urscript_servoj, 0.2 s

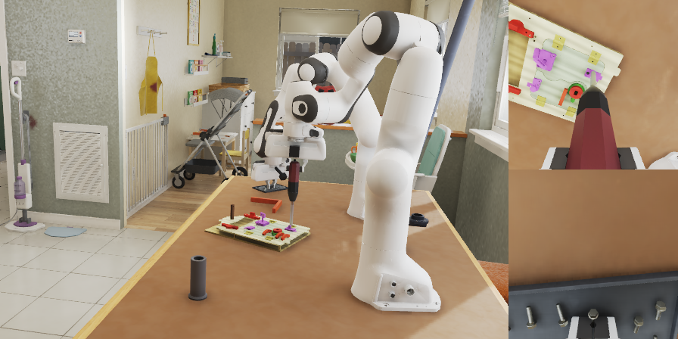R joints -7 31 -20 134 33 19 -7, 476 -623 16, 0 0 -100, 76 66 0, 2. L joints 11 -9 44 141 9 46 -42, 328 -18 240, 0 0 -100, -100 0 0, 34. Camera 208 1623 590, 15 -96 -22, -99 -16 4
servoj([-0.1187, 0.5450, -0.3568, 2.3446, 0.5802, 0.3354, -0.1251]) # right
rq_move(250) # right
servoj([0.1880, -0.1634, 0.7647, 2.4630, 0.1557, 0.8077, -0.7324]) # left
rq_move(146) # left

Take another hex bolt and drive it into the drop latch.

servoj([-0.1007, 0.5182, -0.3793, 2.3558, 0.5601, 0.3516, -0.1100]) # right
rq_move(255) # right
servoj([0.1912, -0.1751, 0.7600, 2.4580, 0.1641, 0.8220, -0.7387]) # left
rq_move(255) # left
